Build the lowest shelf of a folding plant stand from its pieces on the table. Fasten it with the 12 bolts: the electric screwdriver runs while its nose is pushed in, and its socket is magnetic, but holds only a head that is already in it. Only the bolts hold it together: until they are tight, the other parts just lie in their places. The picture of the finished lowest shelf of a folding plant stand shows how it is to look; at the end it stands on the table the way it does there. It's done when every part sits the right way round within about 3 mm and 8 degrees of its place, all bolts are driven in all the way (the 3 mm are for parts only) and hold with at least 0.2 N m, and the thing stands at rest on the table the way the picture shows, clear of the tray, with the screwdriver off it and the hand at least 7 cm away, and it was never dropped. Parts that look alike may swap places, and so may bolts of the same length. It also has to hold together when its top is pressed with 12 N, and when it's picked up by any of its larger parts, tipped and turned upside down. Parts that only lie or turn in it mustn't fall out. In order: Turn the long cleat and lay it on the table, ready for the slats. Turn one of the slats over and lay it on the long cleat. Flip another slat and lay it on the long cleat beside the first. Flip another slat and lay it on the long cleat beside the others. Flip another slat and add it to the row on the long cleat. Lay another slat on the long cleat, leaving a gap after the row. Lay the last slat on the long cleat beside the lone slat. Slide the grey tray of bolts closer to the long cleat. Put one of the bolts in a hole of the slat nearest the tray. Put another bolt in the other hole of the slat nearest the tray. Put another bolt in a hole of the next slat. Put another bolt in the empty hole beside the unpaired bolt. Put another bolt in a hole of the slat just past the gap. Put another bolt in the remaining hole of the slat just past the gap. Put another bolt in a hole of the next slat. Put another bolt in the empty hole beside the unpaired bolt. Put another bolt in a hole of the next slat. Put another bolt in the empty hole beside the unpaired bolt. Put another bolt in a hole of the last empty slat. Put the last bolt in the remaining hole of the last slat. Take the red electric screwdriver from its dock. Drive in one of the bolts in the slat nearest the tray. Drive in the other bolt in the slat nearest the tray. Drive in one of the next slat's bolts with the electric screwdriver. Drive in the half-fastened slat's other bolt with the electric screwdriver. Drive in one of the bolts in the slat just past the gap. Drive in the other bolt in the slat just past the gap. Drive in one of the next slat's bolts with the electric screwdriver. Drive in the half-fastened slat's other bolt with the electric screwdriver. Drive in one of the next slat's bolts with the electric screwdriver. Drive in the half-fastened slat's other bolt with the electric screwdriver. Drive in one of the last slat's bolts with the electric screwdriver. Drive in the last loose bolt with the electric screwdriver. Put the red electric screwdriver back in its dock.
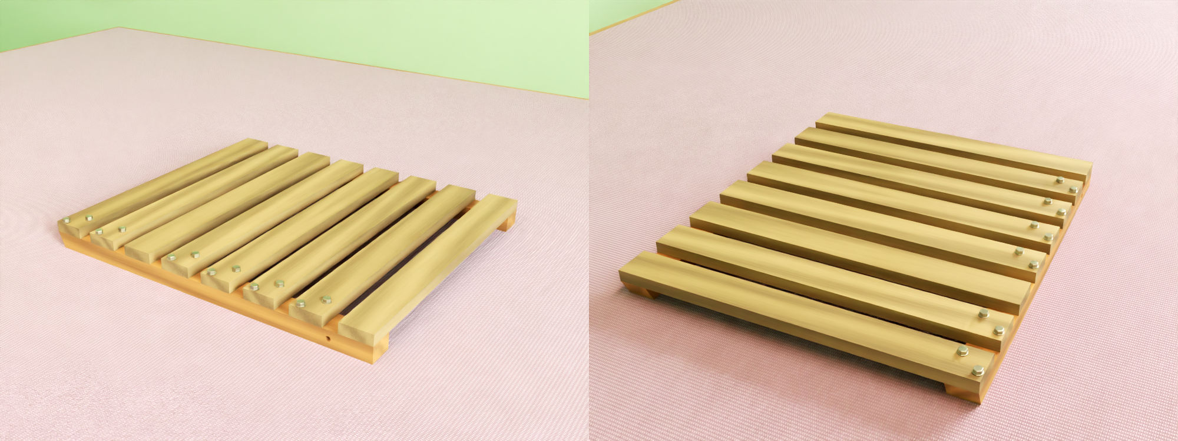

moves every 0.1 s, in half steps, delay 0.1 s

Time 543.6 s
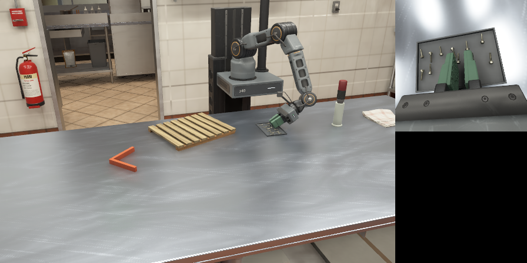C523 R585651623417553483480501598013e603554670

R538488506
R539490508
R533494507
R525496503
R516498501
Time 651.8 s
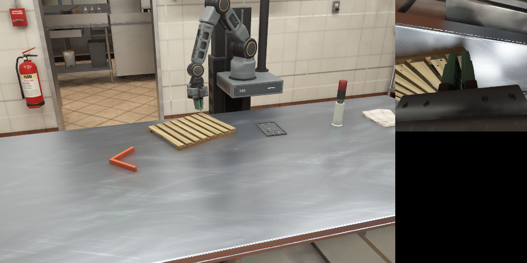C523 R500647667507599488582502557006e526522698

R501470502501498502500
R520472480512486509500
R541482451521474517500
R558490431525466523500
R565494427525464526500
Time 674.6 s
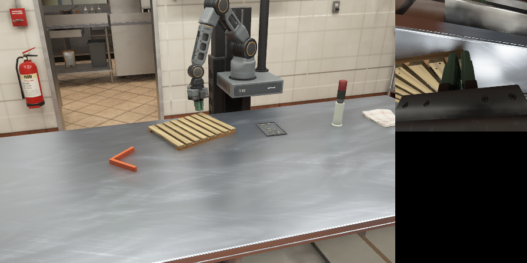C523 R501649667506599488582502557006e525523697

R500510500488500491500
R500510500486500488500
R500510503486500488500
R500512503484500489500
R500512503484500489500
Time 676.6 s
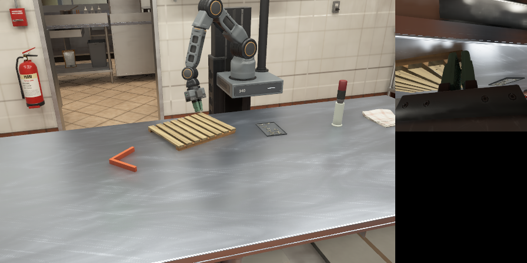C523 R500650668520593469582501557006e518526702

R500488500520500513500
R500490500525500516500
R500490497522500516500
R502492499515500513500
R500496500508500507500
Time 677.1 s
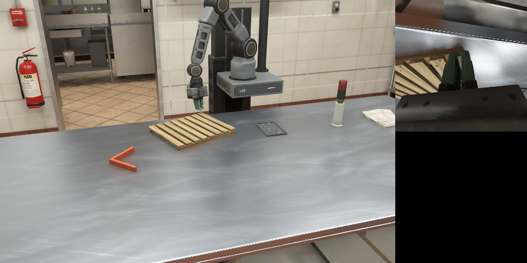C523 R501647667508599486582501557006e525522699

hold
hold
hold
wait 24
R500504500
R500510500
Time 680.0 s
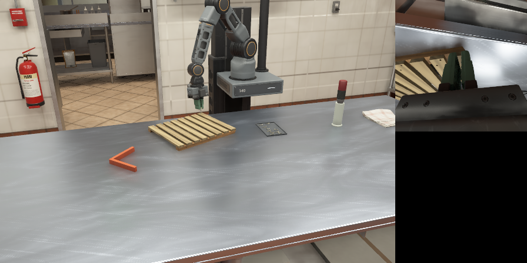C523 R501647667507599487582502557006e526521699

R500512497
R500510497
R499506498
R496504501
R500502503
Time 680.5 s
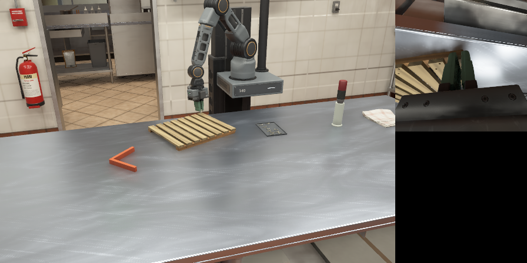C523 R501649667507599487582502557006e525523697

R504502502
hold
R499500496
hold
R503500500
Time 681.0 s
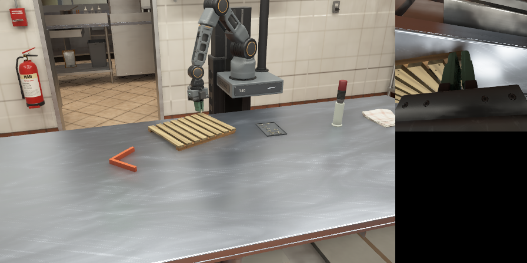C523 R501649667507599487582502557006e525523697

R501500502
R499498498
R500498497
R504500499
R503500500
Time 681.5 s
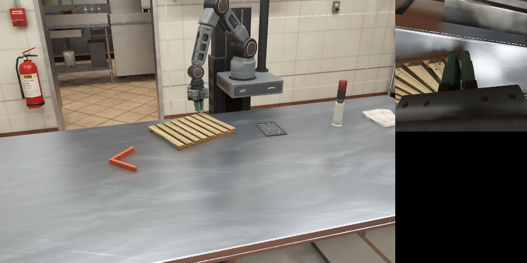C523 R501649667507599487582502557006e525523697

R498500497
R498500497
R501502502
R501504502494500495500
R498504501487500490500
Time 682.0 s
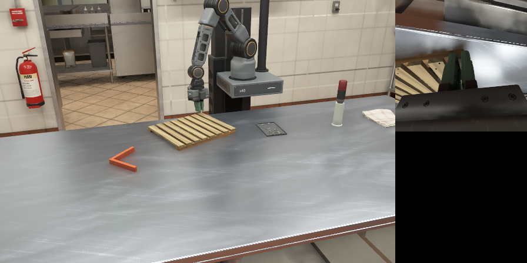C523 R501649667507599487582502557006e525523697

R497502502483500488500
R497502502483500488500
R498504501484500489500
R498504501483500491500
R500506503487500493500
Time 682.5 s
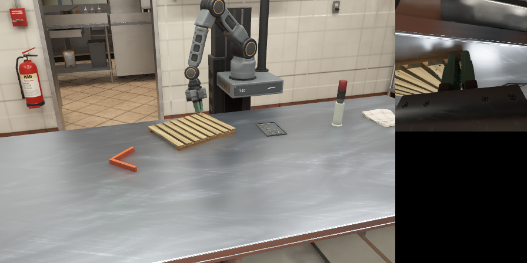C523 R500650667517595475582501557006e520525700

R500508503494500495500
hold
R501510502500500500500
hold
R501510502
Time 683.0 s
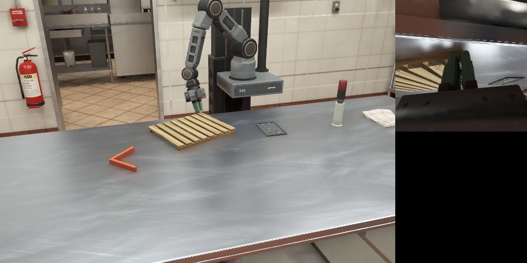C523 R500651667521592467582502557006e517526701

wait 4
R501508502
R501502502
R501494502507500502500
R503488500511500504500
R503486500514500509500
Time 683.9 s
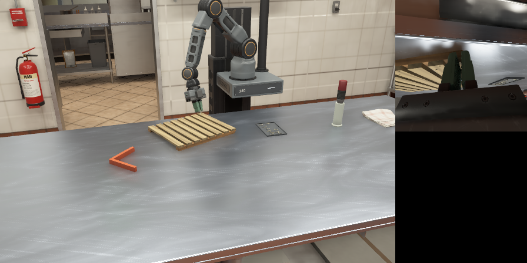C523 R500650668520593469582501557006e518526702

R500488500521500514500
R500490500525500516500
R499490498521500514500
R499494498514500512500
hold
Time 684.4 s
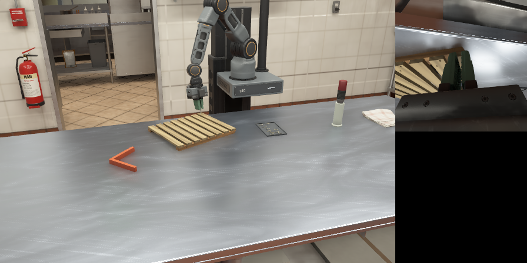C523 R501647667509598485582501557006e525522699

hold
hold
hold
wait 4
R500496503
R498482504
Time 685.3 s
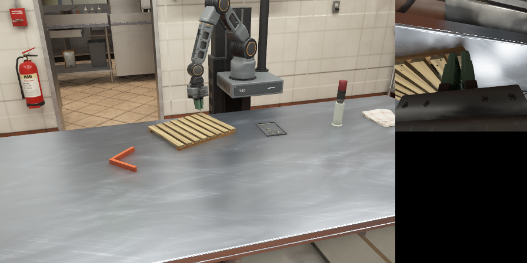C523 R500647667507599487582502557006e526521699

R503470500504496502500
R523472477513484510500
R545484450521474517500
R561490428525466523500
R569492422525464526500
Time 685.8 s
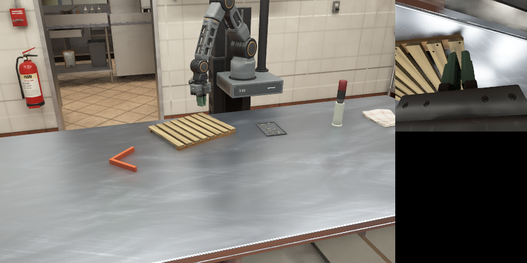C523 R505641662501600496575502566006e533518697

R573494424523464527500
R574498428522464529500
R579500432519464531500
R584500435517466532500
R590498443514466532500
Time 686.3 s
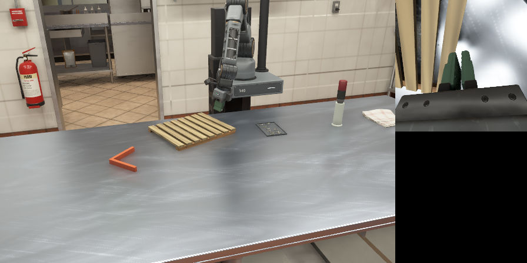C523 R525640642474596513548501588006e551522682

R593498451512466531500
R597498459510466533500
R599502465510466533500
R600506469507468532500
R598508473504468532500
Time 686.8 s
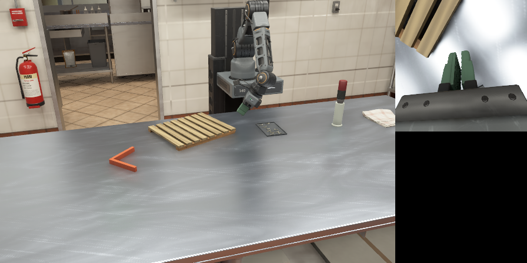C523 R551640630442581510518500598006e573530673

R599512477502468532500
R598518483499468531500
R590518486498472527500
R577518489497476522500
R554518491498484517500
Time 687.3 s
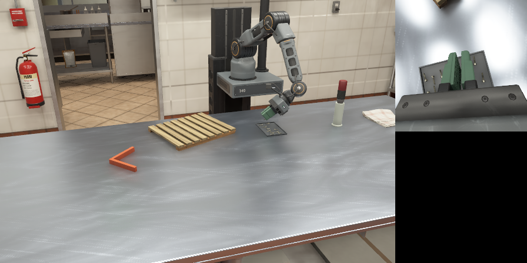C523 R577643624421561491489500599006e595543671

R531520494499490508500
R513520497500496503500
R506522501
R503522500500498500500
R499520498
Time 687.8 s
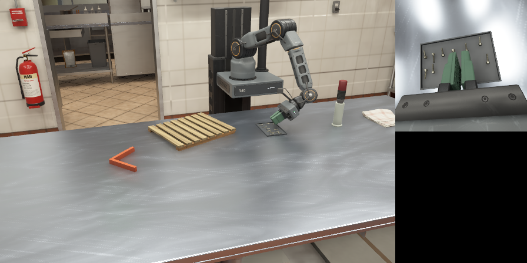C523 R586648623417554484481500598006e602551671

R497512500
hold
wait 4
R500500500500500500514
R500500500500500500507
hold
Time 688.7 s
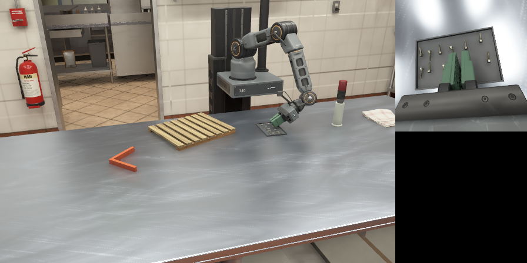C523 R585651623418554483480500598006e603553670

hold
hold
hold
hold
hold
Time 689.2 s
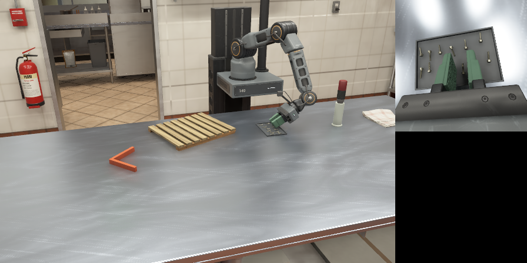C523 R585651623418554483480500598020e603553670

hold
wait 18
R506494501
R511486501
R522484503
R534488504
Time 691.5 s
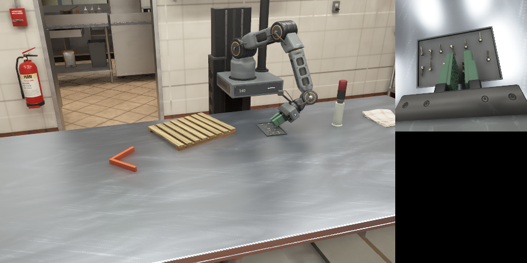C523 R587650623418554483480500598013e603552671

R540494507
R540496507
R532498506
R525498506
R514500505
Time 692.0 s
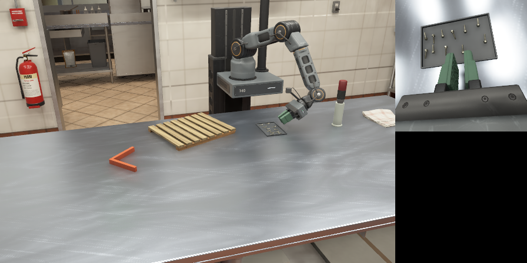C523 R596648625418554483480500598013e608553674

R506500501
hold
hold
hold
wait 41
R492500499
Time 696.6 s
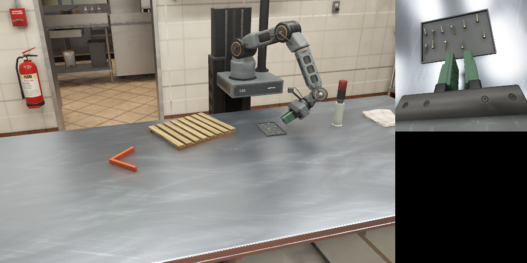C523 R598648625418554483480500598013e609553674

R476502495
R460504493
R450504493
R455506494
R471510495500502500500
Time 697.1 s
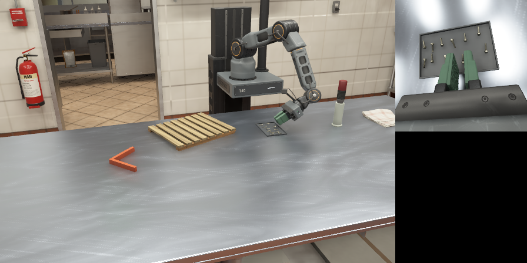C523 R589649624418554483480500598013e605552672

R486514498
R494516499
R497512500
hold
hold
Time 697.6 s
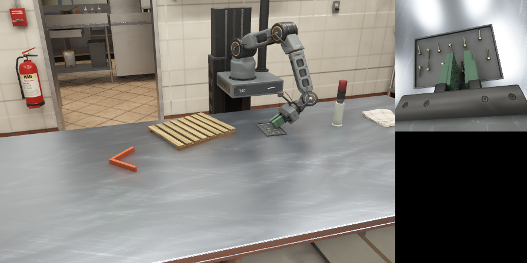C523 R586652623417554484481500598013e603554670

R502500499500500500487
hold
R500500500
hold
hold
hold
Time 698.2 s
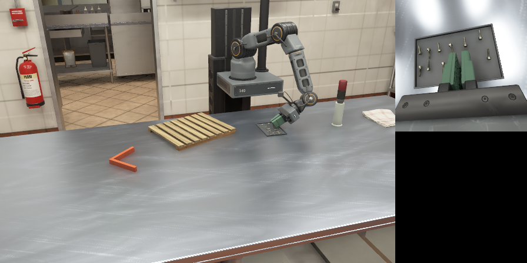C523 R586652623417554484481500598006e603554670

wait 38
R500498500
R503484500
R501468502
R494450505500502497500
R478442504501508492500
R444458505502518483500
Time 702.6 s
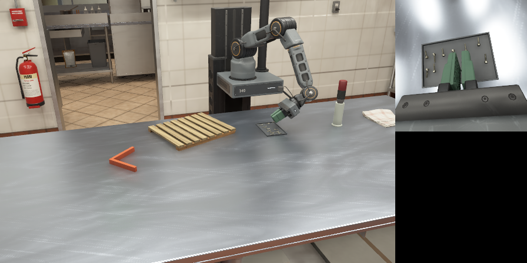C523 R585644624418555485482500598007e602549672

R412482507503528475500
R397494511501532469500
R397494516500532467500
R397494524497532467500
R401496528496532468500
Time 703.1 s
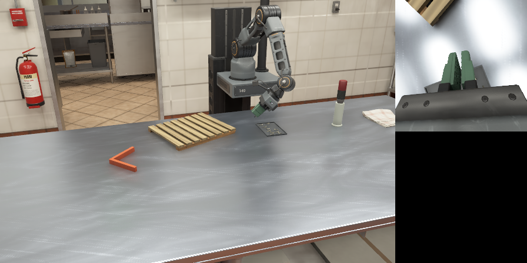C523 R562639627434575505508501600006e584535672

R403498534494532469500
R404500539493532468500
R406500545490534467500
R409500549487534467500
R415502553484534469500
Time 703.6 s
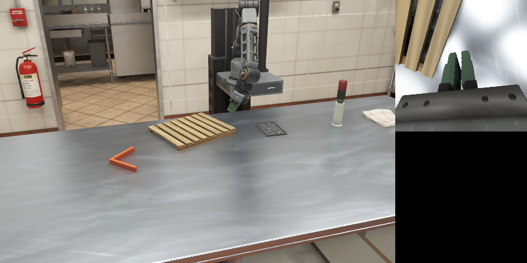C523 R536639637463592514538501592006e561525677

R417504556482534471500
R419506559482534471500
R421504565481536472500
R424504571477536473500
R430506574476534475500
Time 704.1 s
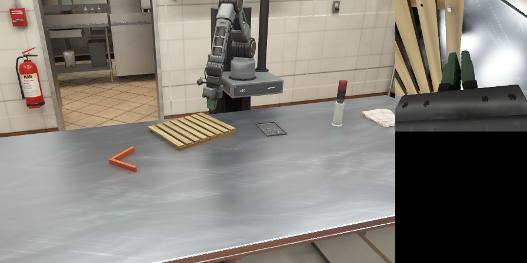C523 R513640653493600504566501575006e542520689

R441510568477532480500
R453514557479528483500
R474522532487516490500
R492528509
R502520499
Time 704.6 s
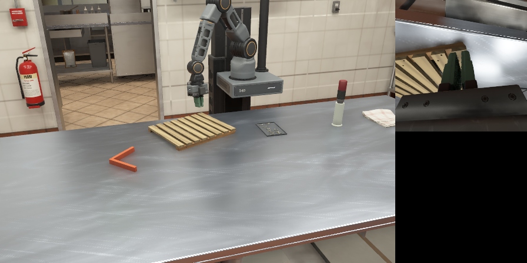C523 R500644667507599488582501557006e528520700

hold
hold
hold
hold
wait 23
R500504500
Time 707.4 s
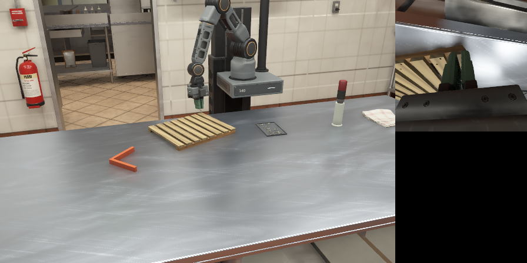C523 R501646667507599488582501557006e526521699

R501512502
R500516503
R500514500
R500510500
R500506500
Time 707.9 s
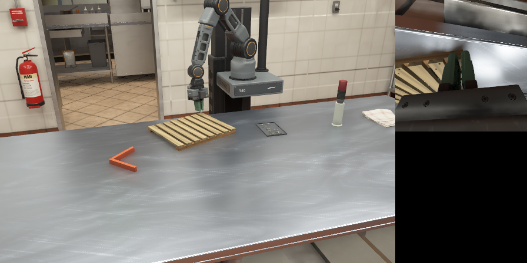C523 R501649667507599488582501557006e525523697

R500508500
hold
R503508500
R502508499
hold
R503508498
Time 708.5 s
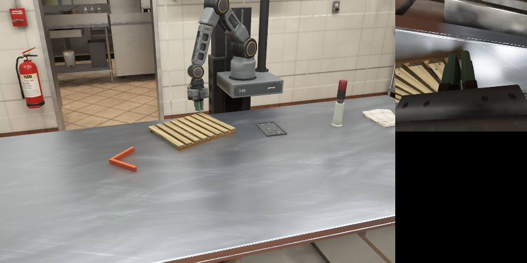C523 R501649667507599488582502557006e525523697

hold
hold
R503508498498500497500
R503510500491500492500
R503510500484500489500
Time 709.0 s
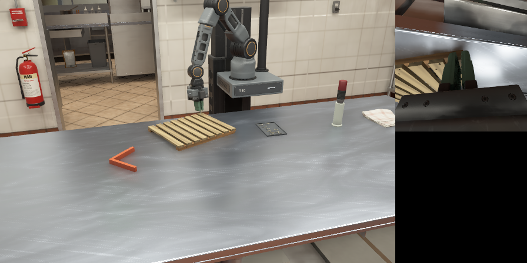C523 R501649667508599486582502557006e525523698

R501510502484500489500
R501506502483500488500
R500506500483500488500
R500504500486500488500
R500504500490500493500
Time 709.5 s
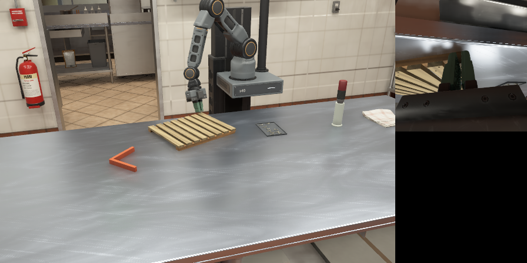C523 R501651668518594472582501557006e519525700

R501506502
R501506502499500498500
R501504502499500498500
hold
hold
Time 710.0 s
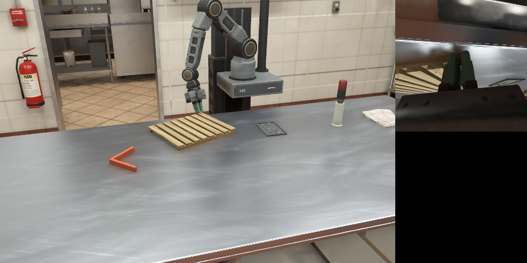C523 R501652668521592468582501557006e517527701

hold
hold
hold
R501502502500498500514
R501502502500498500507
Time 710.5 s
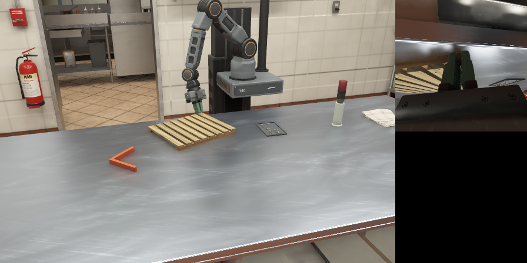C523 R501652668521592468582501557006e517527701

hold
hold
hold
hold
hold
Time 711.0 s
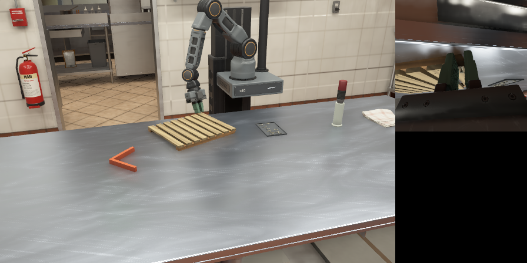C523 R501652668521592468582501557013e516527701

hold
hold
hold
hold
hold
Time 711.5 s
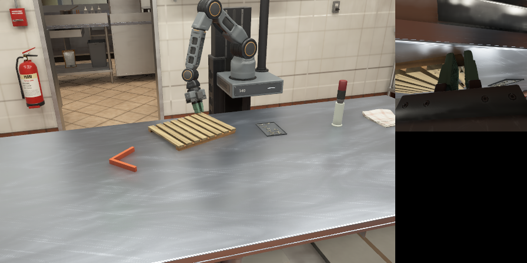C523 R501652668521592468582501557013e516527701

hold
hold
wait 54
R500496500
R498484501
R497470502503500500500
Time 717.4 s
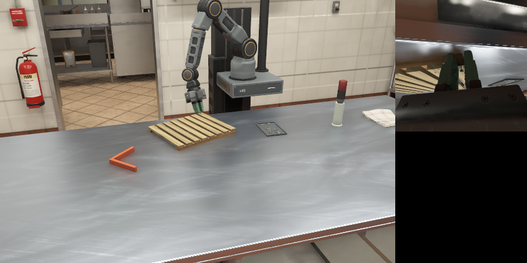C523 R501652668521592468582501557013e517527701

R505458496508494504500
R518454484513488510500
R540466460522478519500
R559480439529472525500
R570490431530468530500
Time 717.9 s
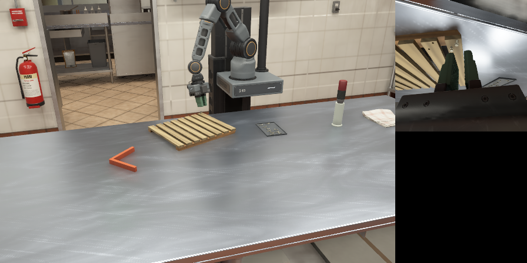C523 R506642662514597482574502567013e527520701

R573490437530468532500
R575492443527468535500
R577496446524470535500
R581500451522470536500
R582500455520470535500
